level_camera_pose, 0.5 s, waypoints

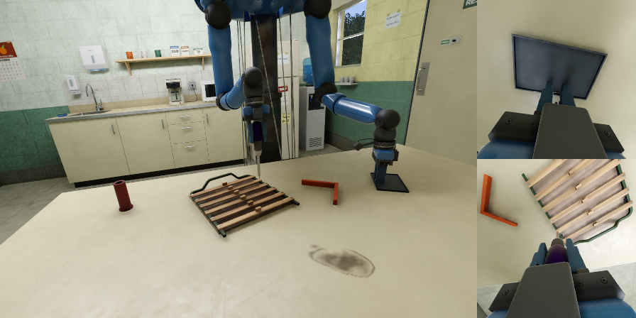R 56 221 832, 2 99 -16, -99 0 -16, 38. L 500 396 778, 1 100 0, -35 0 -94, 18. Base. Camera 412, -3 33 94, 100 8 0
R514555458502599484401500484038 L625599444501600500465500406018 B500500500

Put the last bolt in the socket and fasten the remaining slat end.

R514556458502599484401500484029 L625599445500600499465500406000
